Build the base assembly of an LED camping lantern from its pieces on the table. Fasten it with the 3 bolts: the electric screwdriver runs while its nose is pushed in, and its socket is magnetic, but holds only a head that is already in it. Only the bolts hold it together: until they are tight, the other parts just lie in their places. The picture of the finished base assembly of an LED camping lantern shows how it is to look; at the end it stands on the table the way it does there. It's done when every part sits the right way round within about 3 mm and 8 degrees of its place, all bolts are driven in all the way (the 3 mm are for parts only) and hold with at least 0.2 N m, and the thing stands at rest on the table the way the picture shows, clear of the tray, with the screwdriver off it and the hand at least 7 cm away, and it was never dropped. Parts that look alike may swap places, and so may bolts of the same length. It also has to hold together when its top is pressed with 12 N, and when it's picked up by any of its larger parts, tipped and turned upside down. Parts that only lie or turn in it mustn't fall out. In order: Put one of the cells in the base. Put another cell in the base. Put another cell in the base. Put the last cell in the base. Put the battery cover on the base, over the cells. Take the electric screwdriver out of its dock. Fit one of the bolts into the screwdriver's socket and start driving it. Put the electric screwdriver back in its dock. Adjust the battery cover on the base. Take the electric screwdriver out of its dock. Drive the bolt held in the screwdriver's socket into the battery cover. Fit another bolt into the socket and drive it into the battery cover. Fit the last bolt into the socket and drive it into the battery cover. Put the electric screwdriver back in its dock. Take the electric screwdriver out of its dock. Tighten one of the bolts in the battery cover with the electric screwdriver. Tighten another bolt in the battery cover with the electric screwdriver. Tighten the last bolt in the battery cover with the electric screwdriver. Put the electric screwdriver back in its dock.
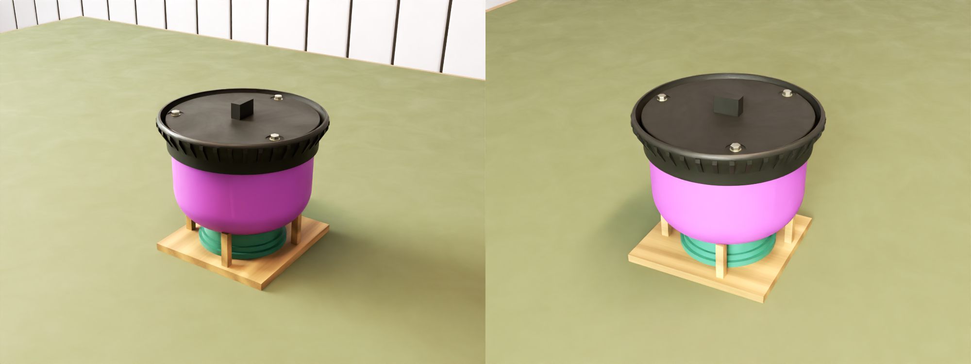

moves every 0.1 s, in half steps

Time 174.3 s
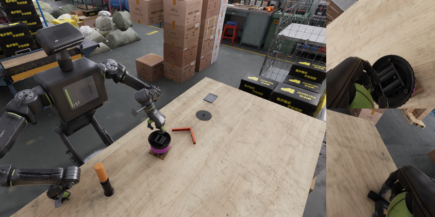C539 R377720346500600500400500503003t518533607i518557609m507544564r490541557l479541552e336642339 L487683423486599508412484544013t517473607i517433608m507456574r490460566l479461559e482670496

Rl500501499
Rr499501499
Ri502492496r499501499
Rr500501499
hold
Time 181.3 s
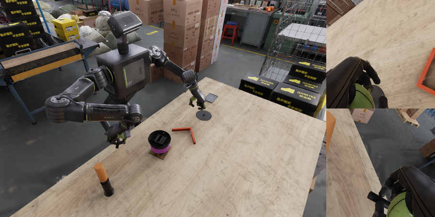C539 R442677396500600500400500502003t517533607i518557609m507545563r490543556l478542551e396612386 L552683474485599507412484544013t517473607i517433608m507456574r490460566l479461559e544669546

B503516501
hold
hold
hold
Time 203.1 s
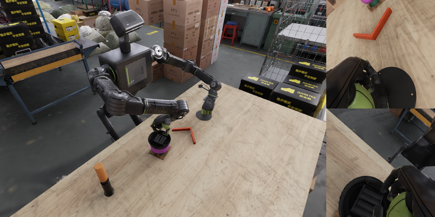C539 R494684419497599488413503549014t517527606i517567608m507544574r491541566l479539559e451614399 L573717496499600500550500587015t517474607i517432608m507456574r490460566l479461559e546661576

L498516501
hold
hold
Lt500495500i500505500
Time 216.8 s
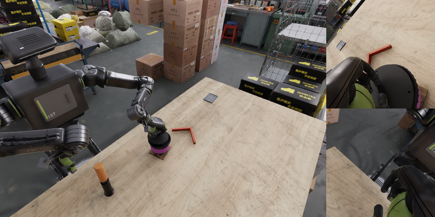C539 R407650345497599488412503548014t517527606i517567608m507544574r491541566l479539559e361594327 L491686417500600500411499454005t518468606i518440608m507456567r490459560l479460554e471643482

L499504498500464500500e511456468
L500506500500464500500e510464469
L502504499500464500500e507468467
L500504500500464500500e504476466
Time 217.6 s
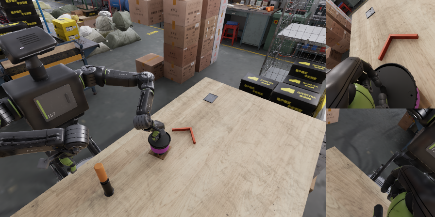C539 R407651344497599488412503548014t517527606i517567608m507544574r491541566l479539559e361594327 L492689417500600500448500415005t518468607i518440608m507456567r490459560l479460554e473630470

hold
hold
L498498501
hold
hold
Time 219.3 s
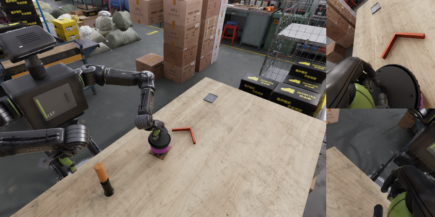C539 R407651345497599488412503548014t517527606i517567608m507544574r491541566l479539559e361593327 L492689418500600500452499412005t518469607i518441608m507456567r490459560l479460554e473629470

L498500501e502490495
L496504501
L496504501e500492494
L497502499
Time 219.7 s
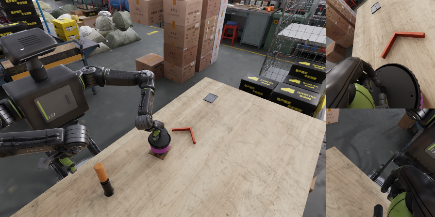C539 R407650345497599488412503548014t517527606i517567608m507544574r491541566l479539559e361594327 L492690419500600500452499412005t518469607i518441608m507456567r490459560l479460554e474628470

L497508499e501490491
L496512500
L496504500t500497499i500504499e499492492
R498496501 L498496501e499500496
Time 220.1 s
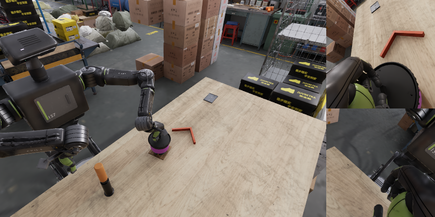C539 R407650345497599488412503548014t517527606i517567608m507544574r491541567l479539559e361594327 L491692418500600500452499412005t518468607i518441608m507456567r490459560l479460554e474626469

Re502504499
Lt500497498e500508500
hold
hold
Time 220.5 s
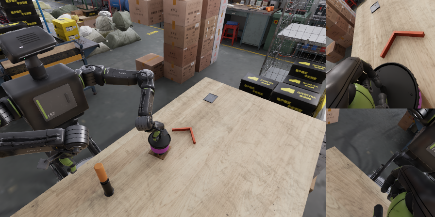C539 R407650344497599488412503548014t517527606i517567608m507544574r491541566l479539559e361594327 L492691418500600500452499412004t517468607i518441608m507456567r490458560l479460554e474627469

Li501504498
hold
hold
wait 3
L496498500500496500500
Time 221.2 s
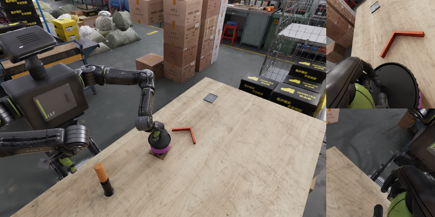C539 R407651344497599488412503548014t517527606i517567608m507544574r491541566l479539559e361594327 L492692418500600500452499412004t518468607i518441608m507456567r490458560l479460554e474627469

L496496500500492500500
L496498500500490500500e500492489
L498500501
L498498501500500500500
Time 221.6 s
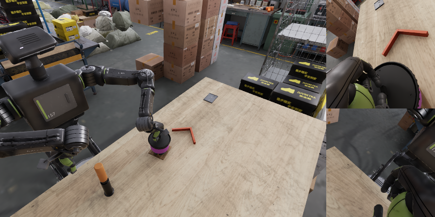C539 R407651344497599488412503548014t517527606i517567608m507544574r491541566l479539559e361594327 L491692418500600500457499410004t517468607i518441608m507456567r490458560l479460554e474626468

hold
hold
hold
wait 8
L499496503500496500500
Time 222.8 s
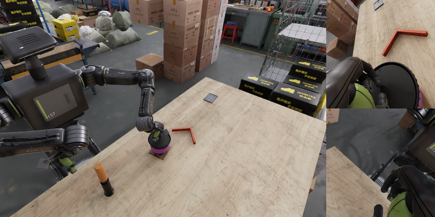C539 R407651344497599488412503548014t517527606i517567608m507544574r491541566l479539559e361594327 L491692418499600500457499410004t518468607i518441608m507456567r490458560l479460554e474626468

L499496503500494500500
L497498503
L496500501e500490496
L498500501
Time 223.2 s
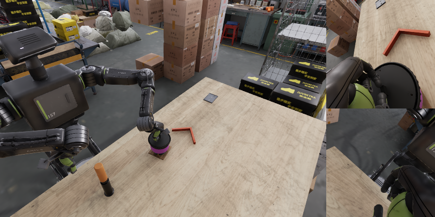C539 R407651344497599488412503548014t517527606i517567608m507544574r491541566l479539559e361594327 L492692419499600500459499409004t518467607i519441608m507456567r490459560l479460554e474625468

L498502501e499488492
Re503500501 L498498501e499504498
hold
hold
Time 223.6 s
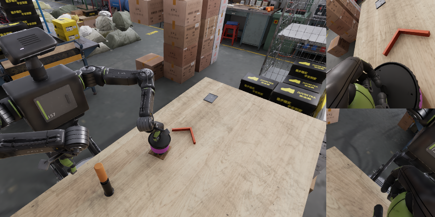C539 R407651344497599488412503548014t517527606i517567608m507544574r491541566l479539559e361595327 L492692419499600500459499409003t518467606i519442608m507456567r490459560l479460554e474625468

hold
hold
hold
hold
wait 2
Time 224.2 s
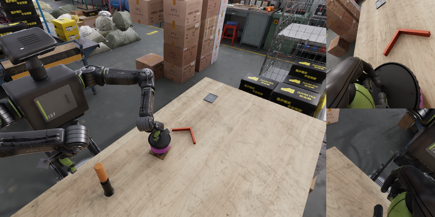C539 R407651344497599488412503548014t517527606i517567608m507544574r491541566l479539559e361595327 L492692419499600500459499409003t518467606i519442608m507456567r490458560l479460554e474625468

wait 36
Lt500499499i500502499
Lt500499500i500501500
Lt500502500i500498500
Lt500504500i500496500
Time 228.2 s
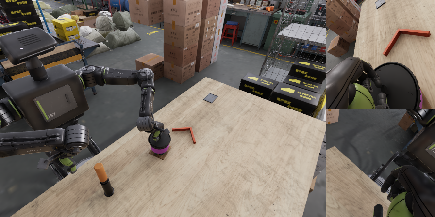C539 R407651344497599488412503548014t517527606i517567608m507544574r491541566l479539559e361595327 L492692419499600500459499409003t518467606i518442608m507456567r490458560l479460554e474625468

Lt499509500i499490500m500500501r500500501l500500501
Lt500506500m500500504r500501503l500501503
L498496501t500503500m500500505r500501505l500501504
Lm500500505
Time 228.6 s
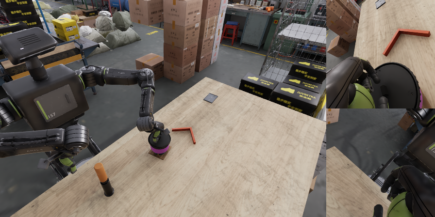C539 R407651344497599488412503548014t517527606i517567608m507544574r491541566l479539559e361595327 L492692419499600500459499409016t517475606i517432608m507456572r490460564l479461558e474625468

L498492501r500500503l500500502
L497480499e500480496
L492466496l500500501e499462492
Re503504501 L482456492e498456488
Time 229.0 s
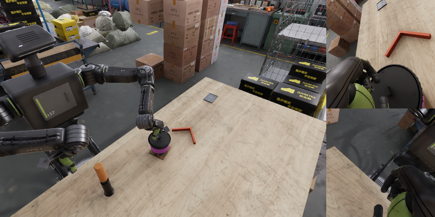C539 R408650344497599488412503548014t517527606i517567608m507544574r491541566l479539559e361593327 L491687418499600500459499409015t518475606i517432608m507456574r490459566l479461559e474621468

L475456490e495458487
L473458491m499500501e495462487
L480460493e495462487
L490482495
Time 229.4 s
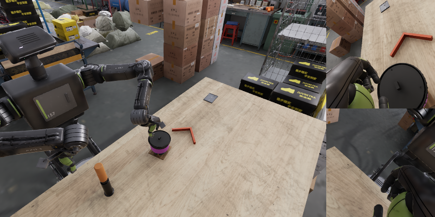C539 R407651344497599488412503548014t517527606i517567608m507544574r491541566l479539559e361594327 L486679416500600499459499409015t518475606i517432608m506457574r490459566l479461559e473612466

hold
hold
hold
hold
hold
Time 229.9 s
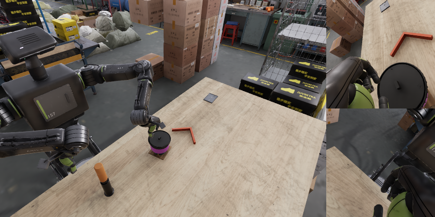C539 R407651344497599488412503548014t517527606i517567608m507544574r491541566l479539559e361594327 L486679416499600500459499409015t518475606i517432608m506457574r490459566l479461559e473611466

hold
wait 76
Rt501498504i500504505m499500504
Rt501488514i500515515m499502521
Rt500475517i502529516m498522542
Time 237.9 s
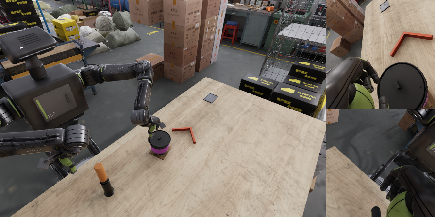C539 R407651344497599488412503548026t518520616i517578620m506543588r491541566l479539559e361594327 L487679416499600500459499409015t518475606i517432608m506457574r490459566l479461559e473611466

Rt499467512i505531509m500555544
Rt500474504i505519502m501553528
Rt498486499i505507500m502540508
Rt498494498i503503499m501518500
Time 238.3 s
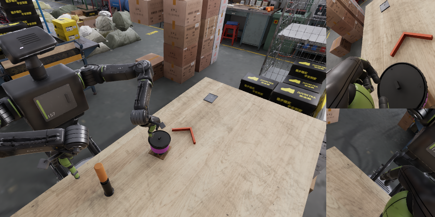C539 R407651344497599488412503548096t517490624i522604625m506598625r491541566l479539559e361594327 L487679416499600500459499409015t518475606i517432608m506457574r490459566l479461559e473611466

hold
hold
hold
Rt500501501i500503499m500499500
R500496500500510500500
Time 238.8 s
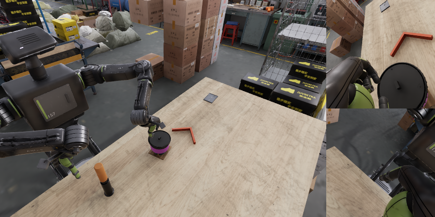C539 R407651344497599488412503548096t515488623i524601626m506606625r491541566l479539559e361594327 L487679416499600500459499409015t518475606i517432608m506457574r490459566l479461559e473611466

R503490501502522499500t500503501i500502499m500497500
R506488504502532499500
R510488505502536499500t500503501i500501500m500497500
R513488506504538499500m500498500
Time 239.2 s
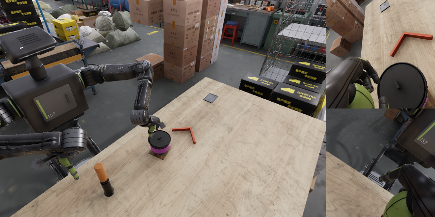C539 R409649345495599490422503563096t515490624i523600626m506603625r491541566l479539559e361595327 L487679416499600500459499409015t518475606i517432608m506457574r490459566l479461559e473611466

R515490505503538497500t500503500i500502499m500497500e496498501
R515492505501538497500t500505501i500501500
R513494506501538497500t500511502i500497501m500495501r499500498l500500499
R513494506503536497500t500519502i500492502m500491501r499500497l500500497
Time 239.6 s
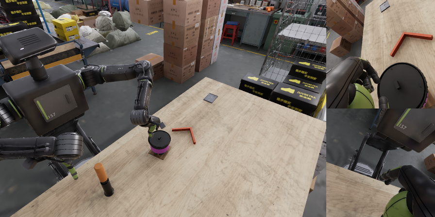C539 R413647346494600493447502584090t516496625i524602626m506600625r490541566l479539559e359595326 L487679416499600500459499409015t518475606i517432608m506457574r490459566l479461559e473612466

R513498506503536497500t500520501i500490502m500490500
R515500505501538497500t500521500i499489502m500489500r500500497l500500497e492498495
R515500507501538497500t501517498i499490500m500490499r500500497l501501498
R516500509501538497500t499484498i500502498m500505500r501500500l501500499e488516485
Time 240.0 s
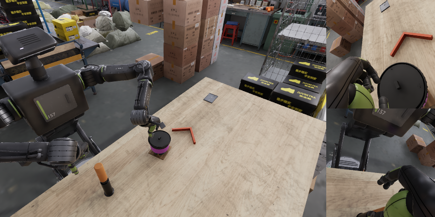C539 R417647348494600496472502596051t516521626i523588628m506586625r490540562l479539555e356595325 L487679416499600500459499409015t518475606i517432608m506457574r490459566l479461559e473612466

R514502508501538497500t499485499i501497498m500499500r500500502l499501503
R513502506501536497500t499481499i501506498m500507500r500501503l499501504e483528483
R514500508500536496500t500494499i501501499m500501500r500500502l499500503
R515502507502538495500r500500502l500499502
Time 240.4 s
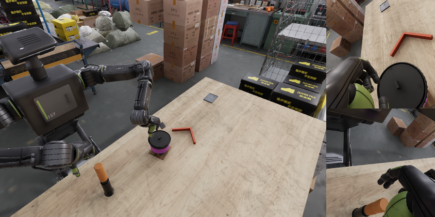C539 R420648349494600498497501600071t515504625i524590626m506590625r490541564l478540558e353599321 L487679416499600500459499409015t518475606i517432608m506457574r490459566l479461559e473612466

R515500505500538496500t500501500i500499500m500498500
R513502506501538497500t500504500
R514502508501538497500t500509500i499496500m500496499r500500498l501500498
R514502508500538496500t501516500i499493500m500493499r500500497
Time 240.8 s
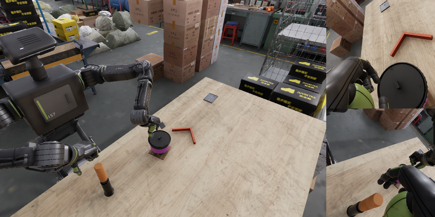C539 R424649351496600501529501596067t515507624i524589626m506589625r490541565l479539559e348599319 L486679416499600500459499409015t518475606i517432608m506457574r490459566l479461559e473612466

R512504504499536496500t501520499i499489500m500489499r500500497l501500497
R510506505499536496500t500496500i501499500m500499501r500499500l500500499
R511508507499538496500t499491500i501501500m500501501r500500502l500500502e482486498
R509506507500536496500r500500502l500500502
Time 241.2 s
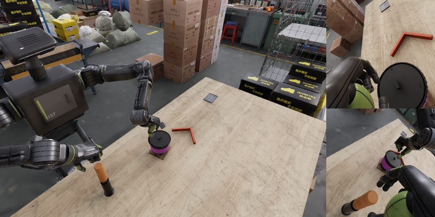C539 R427651352499600500555501584056t515513625i524584626m506584625r490540564l479539557e344597318 L486679416499600500459499409015t518475606i517432608m506457574r490459566l479461559e473612466

R507508506501530497500m500501500r500500502l500500502
R503506503499520498500t500499500
hold
hold
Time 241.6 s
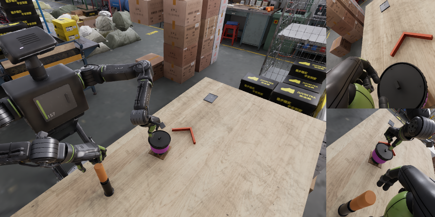C539 R429652352500600500567500574060t515509625i524584626m506584625r490540566l479539559e341596318 L486679416499600500459499409015t518475606i517432608m506457574r490459566l479461559e473611466

hold
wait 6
R499500503
R504510509
R508522516
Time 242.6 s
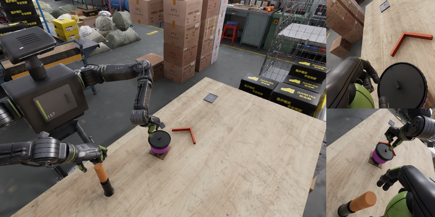C539 R429654353500600500567500575060t515509625i524584626m506584625r490540566l479539559e342596318 L486679416499600500459499409015t518475606i517432608m506457574r490459566l479461559e473611466

R511532517
R510538515
R504544509
R499550503
